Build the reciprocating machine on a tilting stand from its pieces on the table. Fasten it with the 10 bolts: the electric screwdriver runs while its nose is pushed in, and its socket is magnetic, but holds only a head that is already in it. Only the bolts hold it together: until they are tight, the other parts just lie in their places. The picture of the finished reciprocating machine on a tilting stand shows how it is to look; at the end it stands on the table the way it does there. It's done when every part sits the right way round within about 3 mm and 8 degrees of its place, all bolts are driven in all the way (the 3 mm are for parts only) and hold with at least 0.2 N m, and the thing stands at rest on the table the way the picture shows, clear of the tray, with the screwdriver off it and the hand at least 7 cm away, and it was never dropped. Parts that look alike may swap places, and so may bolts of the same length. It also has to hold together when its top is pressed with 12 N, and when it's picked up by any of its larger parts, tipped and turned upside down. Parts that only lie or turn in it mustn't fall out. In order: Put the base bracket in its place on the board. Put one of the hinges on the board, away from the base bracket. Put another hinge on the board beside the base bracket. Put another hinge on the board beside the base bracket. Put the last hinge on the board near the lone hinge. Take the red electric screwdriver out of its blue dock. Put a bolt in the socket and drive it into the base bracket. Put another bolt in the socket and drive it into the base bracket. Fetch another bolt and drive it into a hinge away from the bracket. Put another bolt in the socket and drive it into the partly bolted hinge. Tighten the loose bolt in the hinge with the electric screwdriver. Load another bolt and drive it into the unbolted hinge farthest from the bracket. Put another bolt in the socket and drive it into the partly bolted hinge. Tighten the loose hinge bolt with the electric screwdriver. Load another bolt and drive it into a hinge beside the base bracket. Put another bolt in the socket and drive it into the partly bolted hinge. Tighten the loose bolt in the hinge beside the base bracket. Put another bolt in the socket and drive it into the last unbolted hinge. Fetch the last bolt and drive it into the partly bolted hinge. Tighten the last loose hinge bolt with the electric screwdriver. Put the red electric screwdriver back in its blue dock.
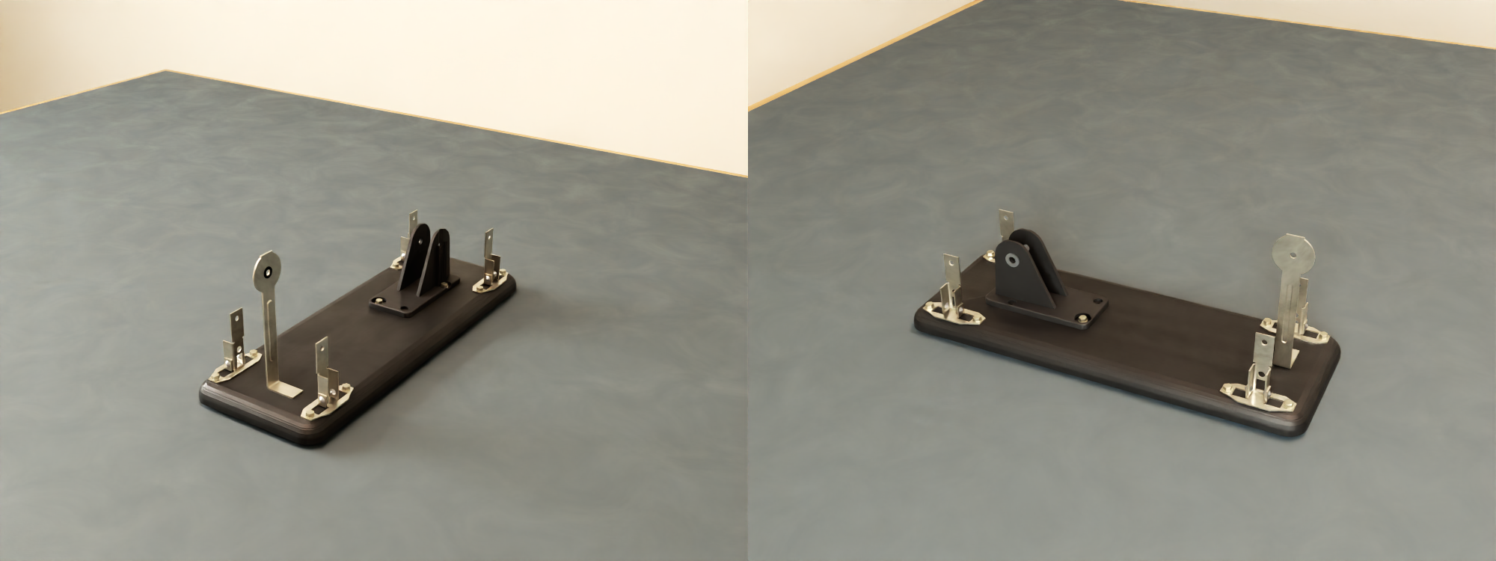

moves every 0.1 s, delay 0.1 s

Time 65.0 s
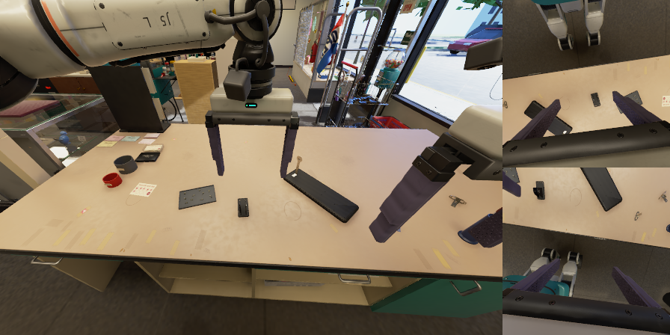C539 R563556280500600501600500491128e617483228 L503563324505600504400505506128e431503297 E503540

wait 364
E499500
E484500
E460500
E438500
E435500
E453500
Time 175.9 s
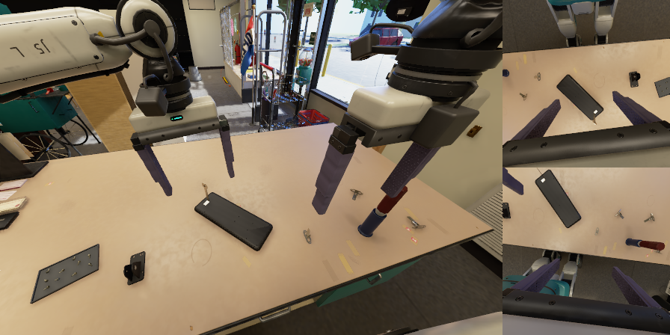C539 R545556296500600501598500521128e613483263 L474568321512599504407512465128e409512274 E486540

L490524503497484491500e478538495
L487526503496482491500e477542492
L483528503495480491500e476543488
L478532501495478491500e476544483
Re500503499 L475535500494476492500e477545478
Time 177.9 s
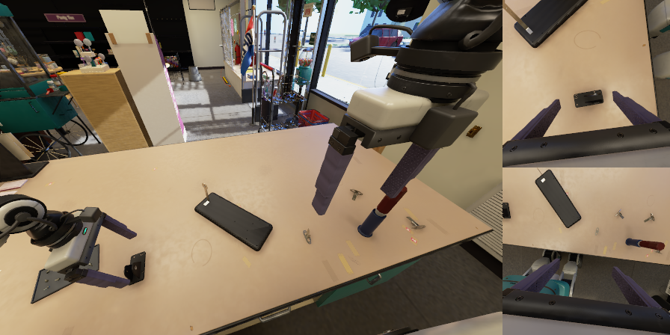C539 R545556296500600501598500521128e613483263 L410628303520597513537505407128e375568223 E486540

L498501499500499501500
L500500500
hold
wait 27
L500500500500500500480
L501506500
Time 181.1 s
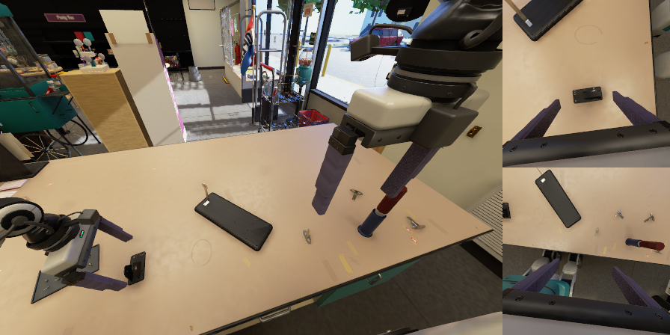C539 R545556296500600501598500521128e613483263 L409629302518597513539505408128e374568222 E486540

L503515500
L504519499
L503517499
L502514500
L502512500
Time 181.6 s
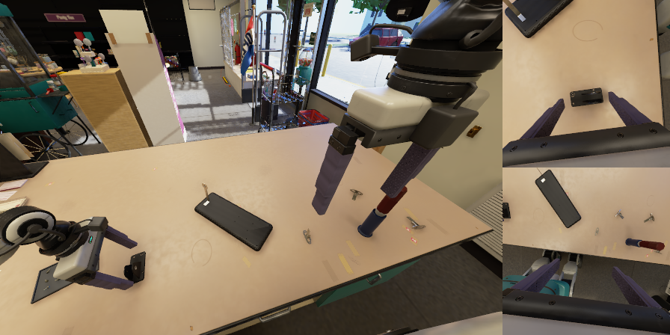C539 R545556296500600501598500521128e613483263 L410636302518598513539505408108e376570222 E486540

L501510501
L501509501
L500506501
L500502501e502504499
hold
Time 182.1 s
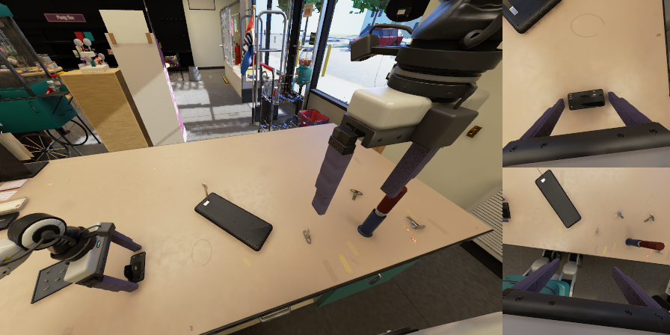C539 R545556296500600501598500521128e613483263 L411641302518598513539505408108e377572222 E486540

L500500500500500500460
L500500500500500500460
L500500500500500500460
hold
L500500500500500500460
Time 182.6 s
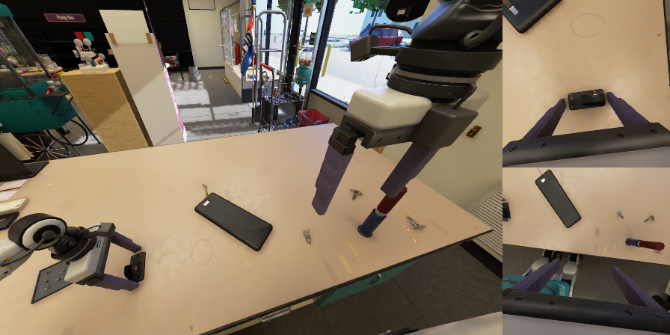C539 R545556296500600501598500521128e613483263 L411642302518597513539505408091e377573222 E486540

L500500500500500500490
L500500500500500500490
L500500500500500500490
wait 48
L500497500
L502486501
L506475504500499500500
L519474509500496500500
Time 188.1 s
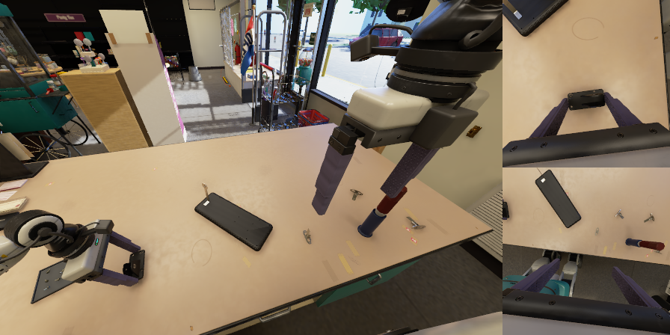C539 R545556296500600501598500521128e613483263 L411637302518597513540505408087e377572222 E486540

L532480514500493500500
L541489517500492500500
L545495519500491500500
L546496519500491500500
L545495519500491500500
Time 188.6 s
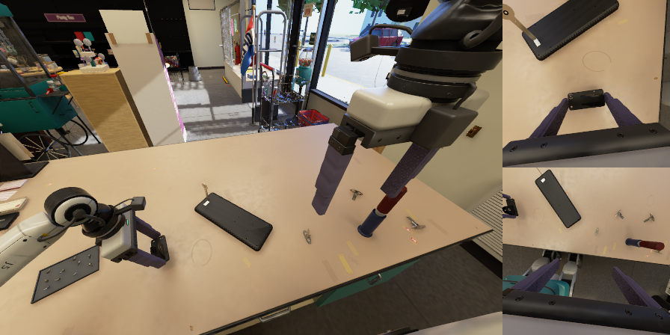C539 R545556296500600501598500521128e613483263 L432630311516598515552505415087e383576235 E486540

L546496520501490500500
L548496520501490499500
L548495520500491499500
L546495521500491500500e537507532
L546496520501490500500
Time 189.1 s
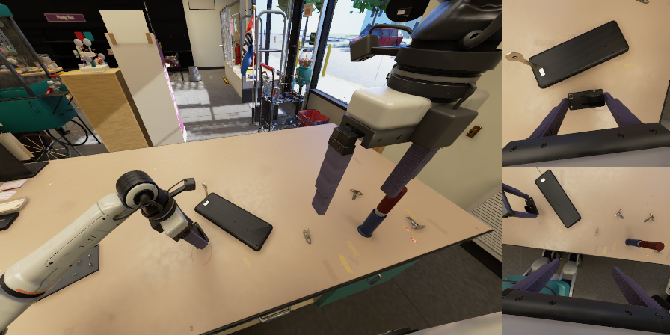C539 R545556296500600501598500521128e613483263 L458627322513598518567504426087e398582253 E486540

L546496519501490500500
L545496519501491500500
L545497519501491500500
L545498518501491499500
L541500517500492499500
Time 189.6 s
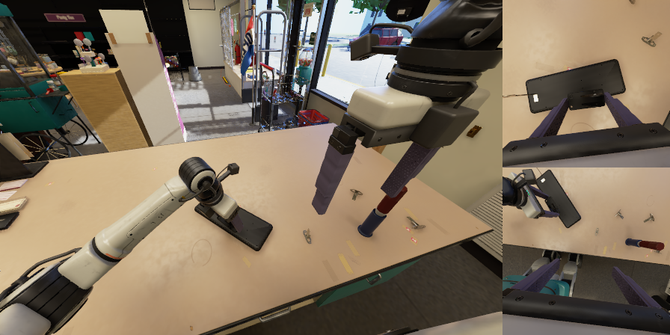C539 R545556296500600501598500521128e613483263 L484625332509598520580505440087e421581269 E486540

L526510511500495500500
L512521505501498500500e514508497
L503521502
L501515500
hold
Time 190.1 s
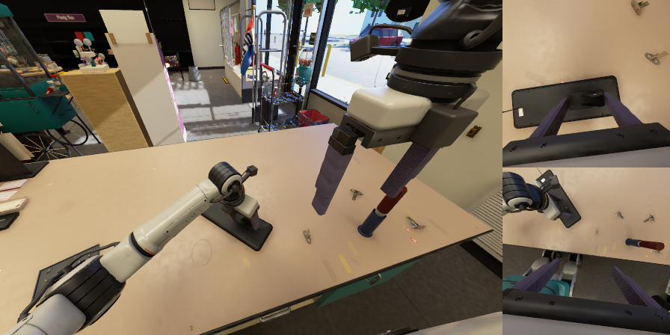C539 R545556296500600501598500521128e613483263 L494632336508597521584505445087e433582272 E486540

L500502500
hold
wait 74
L500503499
L499505498499499500500
L499505498
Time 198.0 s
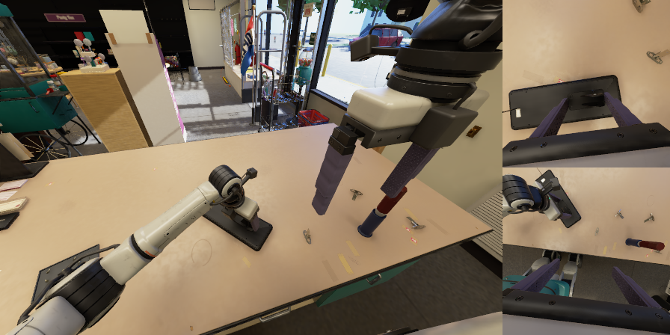C539 R545556296500600501598500521128e613483263 L494634336508597521583505445087e433583271 E486540

L500503499
L500503500
L500503500
L500502500
L500502500
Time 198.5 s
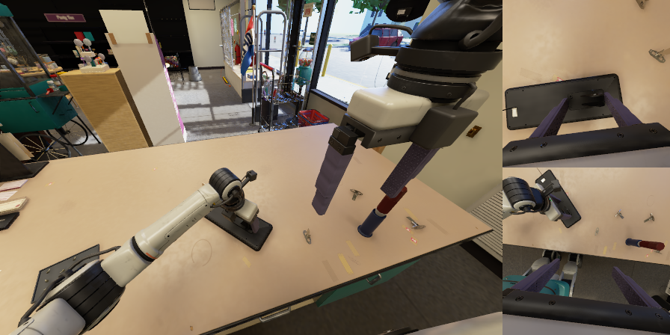C539 R545556296500600501598500521128e613483263 L493636335508598520584504446087e433584271 E486540

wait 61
L500501500500500500520
hold
hold
hold
hold
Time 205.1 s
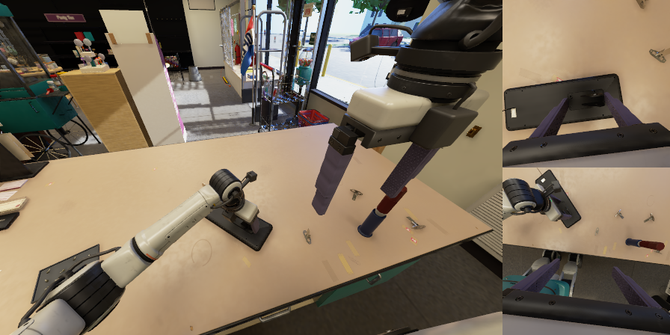C539 R545556296500600501598500521128e613483263 L494637336508598521584504446087e433584270 E486540

hold
hold
hold
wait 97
L500495499
L499484498
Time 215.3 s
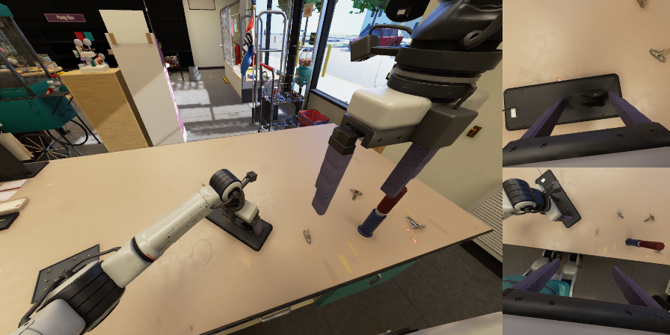C539 R545556296500600501598500521128e613483263 L493637335508598520584504446107e433584270 E486540

L498475497
L497469496
L491469495
L478473493
L468477492e471490498
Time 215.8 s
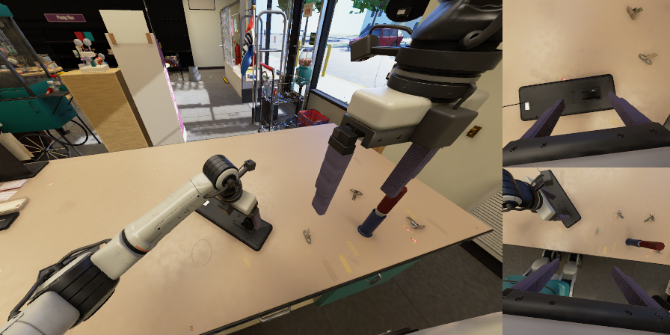C539 R545556296500600501598500521128e613483263 L491624333508597521584504446107e430580273 E486540

L467480492
L471482492
L475487493e478492496
L480490495e480488498
L486493497
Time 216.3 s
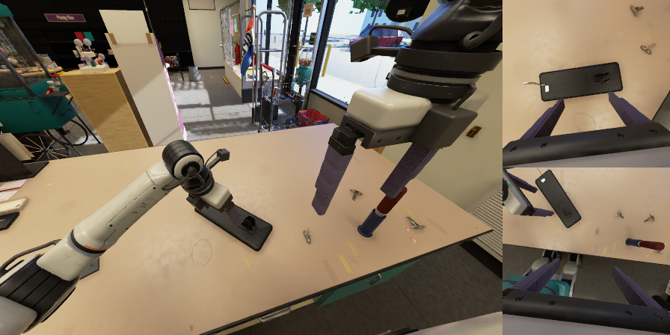C539 R545556296500600501598500521128e613483263 L475613329508597521584504446107e415576270 E486540

L492496498e491492500
hold
L499500500
L500500499
hold
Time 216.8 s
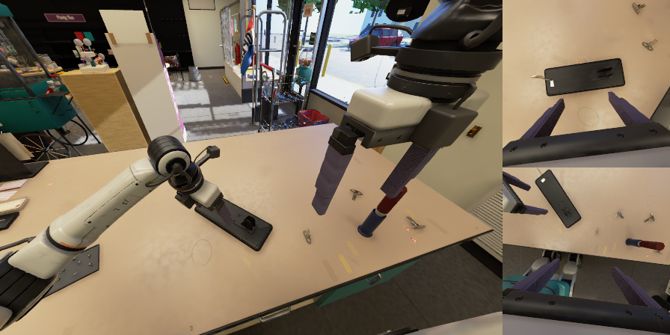C539 R545556296500600501598500521128e613483263 L471611328508598520584504446107e410572270 E486540

hold
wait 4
R501499501500501500500
R503498504501504501500
R506497508501507502500
R509497511501509503500
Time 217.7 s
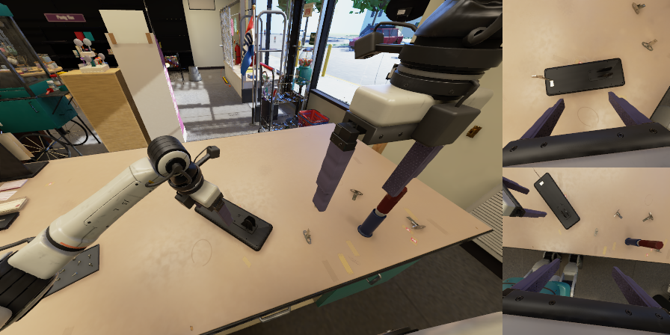C539 R546556298499600502599501517128e613484262 L471611328508598520584504446107e410572270 E486540

R511496513502511504500e511509492
R514495515502514505500
R517495518502517506500e515513489
R520496520502519507500
R523497520501520507500e516518490
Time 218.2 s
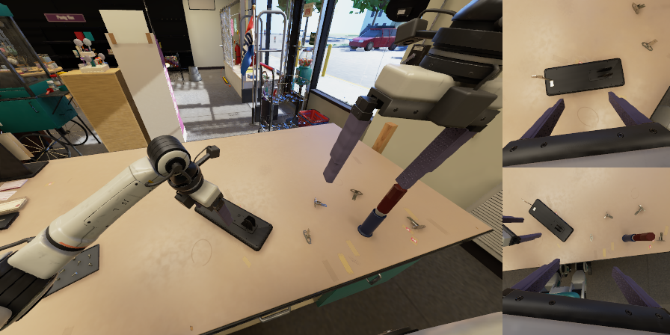C539 R554553306490599507599511490128e620489258 L471610328508598520584504446107e410572270 E486540

R525499520500522508500
R527502521499523509500e517523491
R528506520498523509500
R528511520497524509500
R527516519495524510500
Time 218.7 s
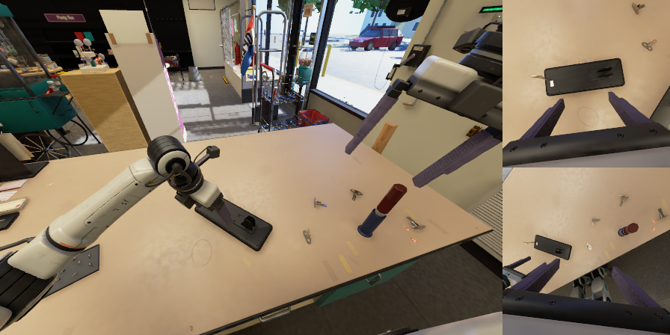C539 R567554317477597511585525454128e630503253 L471610328508598520584504446107e410572270 E486540

R524521518493524510500e512533502
R520526518491523509500e509534506
R516530518490521508500e506535510
R511534517489520507500e504536514
R505537516488518506500e501534518
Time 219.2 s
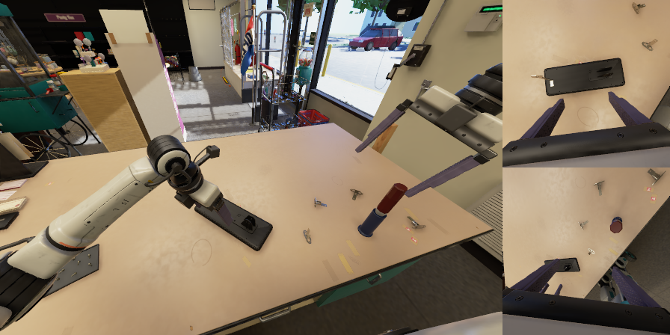C539 R579568329463592510546528416128e636522255 L471610328508598520584504446107e410572270 E486540

R498538516488516504500
R493539515487515502500e494530525
R489539514487514500500e490526528
R486537514487512497500e487520530 Le500500501
R484534514488510495500e485514531
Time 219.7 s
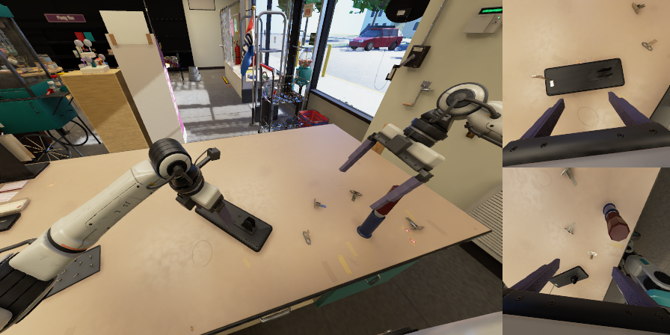C539 R577589336459591499520508402128e634542268 L471612328508598520584504446107e410573269 E486540

R482531516488510492500e481510536
R483527514491508490500e481504533
R487524512493508488500e481502529
R489519513495507487500e479497528
R492516514496506486500e479493526
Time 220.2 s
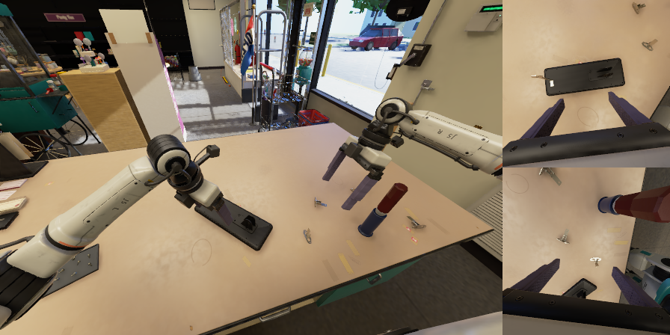C539 R568605344474596487500486401128e623545286 L471610328508598520584504446107e410572270 E486540

R496512515498507486500e480491524
R500506516500507485500e481490520
R502502515502506485500e481487518
R504500515503505486500e482486515 Le501498499
R506498515503505487500
